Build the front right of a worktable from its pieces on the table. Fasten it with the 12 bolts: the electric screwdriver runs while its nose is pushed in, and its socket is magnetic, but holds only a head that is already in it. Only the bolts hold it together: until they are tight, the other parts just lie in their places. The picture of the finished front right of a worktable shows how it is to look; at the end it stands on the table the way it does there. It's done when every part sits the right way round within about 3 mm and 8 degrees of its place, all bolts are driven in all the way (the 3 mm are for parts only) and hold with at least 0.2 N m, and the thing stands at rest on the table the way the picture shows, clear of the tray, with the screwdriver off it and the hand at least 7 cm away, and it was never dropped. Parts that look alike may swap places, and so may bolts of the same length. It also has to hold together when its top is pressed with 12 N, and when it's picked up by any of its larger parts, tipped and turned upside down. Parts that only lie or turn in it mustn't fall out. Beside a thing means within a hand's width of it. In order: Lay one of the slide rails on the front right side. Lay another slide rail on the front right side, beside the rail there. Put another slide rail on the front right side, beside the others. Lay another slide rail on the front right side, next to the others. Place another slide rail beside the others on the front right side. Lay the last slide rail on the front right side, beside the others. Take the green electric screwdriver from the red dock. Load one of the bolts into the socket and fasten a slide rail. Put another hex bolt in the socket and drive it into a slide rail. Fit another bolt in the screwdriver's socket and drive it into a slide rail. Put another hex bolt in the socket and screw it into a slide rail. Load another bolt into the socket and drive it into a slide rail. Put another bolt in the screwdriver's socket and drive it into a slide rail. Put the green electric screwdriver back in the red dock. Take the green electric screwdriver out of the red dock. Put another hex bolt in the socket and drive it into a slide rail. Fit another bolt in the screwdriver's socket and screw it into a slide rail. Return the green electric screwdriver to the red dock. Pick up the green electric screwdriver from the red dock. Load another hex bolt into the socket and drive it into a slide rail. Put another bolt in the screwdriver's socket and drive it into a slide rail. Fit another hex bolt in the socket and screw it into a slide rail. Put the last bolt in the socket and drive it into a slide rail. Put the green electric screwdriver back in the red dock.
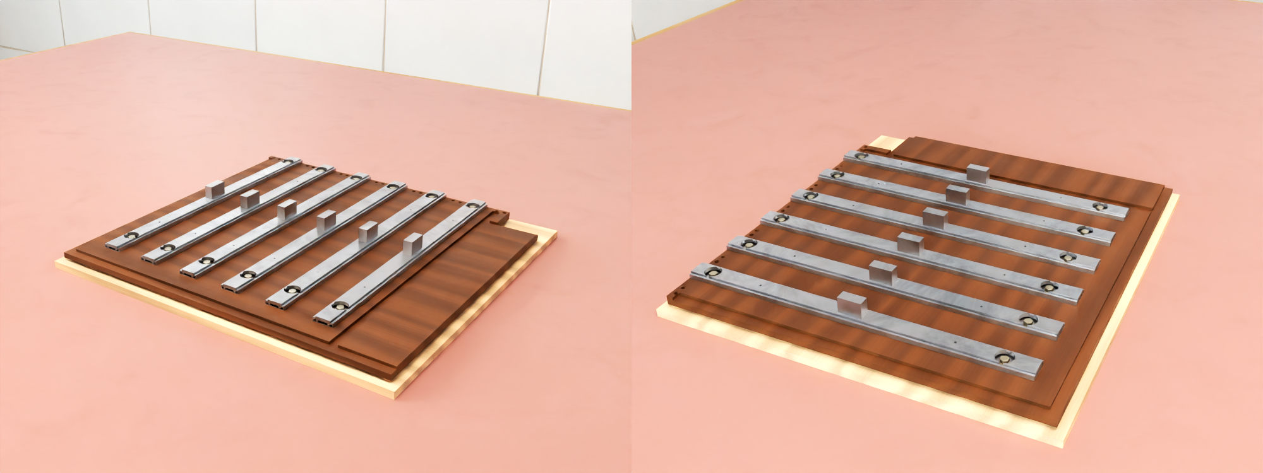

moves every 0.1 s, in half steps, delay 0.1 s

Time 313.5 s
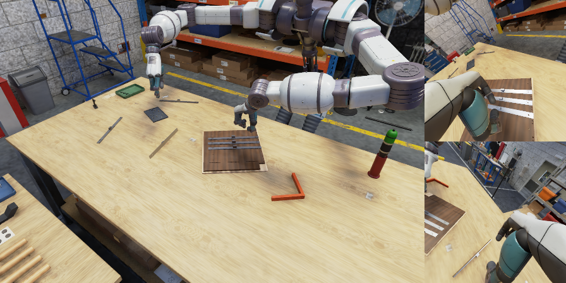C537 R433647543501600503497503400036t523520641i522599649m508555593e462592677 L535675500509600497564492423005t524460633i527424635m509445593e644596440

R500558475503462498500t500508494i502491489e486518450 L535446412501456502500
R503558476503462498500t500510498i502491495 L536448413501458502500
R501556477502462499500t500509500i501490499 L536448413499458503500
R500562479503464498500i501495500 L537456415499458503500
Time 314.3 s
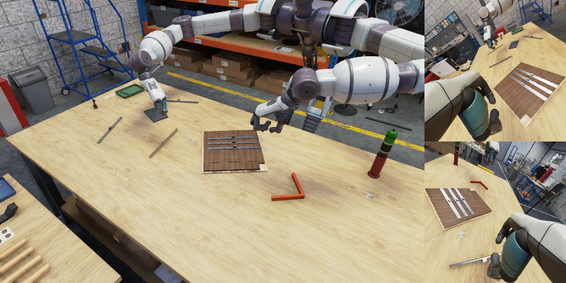C537 R433672533500600508551507414014t524534634i526581635m508555593e457604654 L551654463505600502597496478005t524460633i527424635m509445593e683585444

R499550478503462501500t500500499i500498499 L536440416497458502500
R503564480504462500500t501504498i501495498m500499497 L540448416498456501500
R501560477505462502500t501507497i502492497m500499496 L538446417497456502500
R501558477505464502500i501493498m500499496e503520427 L538446417497458502500
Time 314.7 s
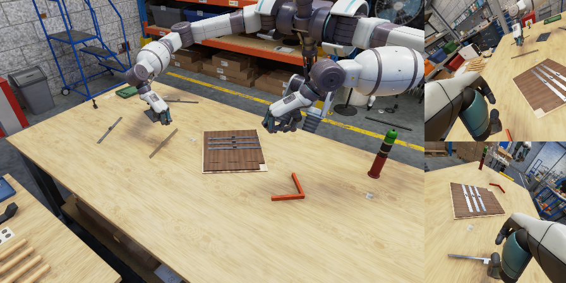C537 R434684529497599510574509433009t524536632i526577634m508554592e456609640 L558642445503600502599497510005t524460633i527424635m509445593e695582448

R501556481503470501500t499499502i499504502m500500502 L537450418497458502500
R501550486503476501500t499497502 L535452419497456502500
R501544493503486501500 L532454422497458502500
R501538497 L530458426498464501500e514488508
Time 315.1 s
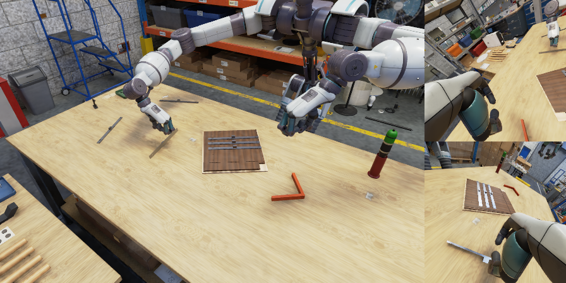C537 R434696525495599511586510450008t524537633i526579635m508554592e457614627 L566631427501600501591499542005t524460633i527424635m509445593e703580452

R500528500 L523466446497472499500
R500518500 L515476464497480499500
R505518504 L508496486
hold
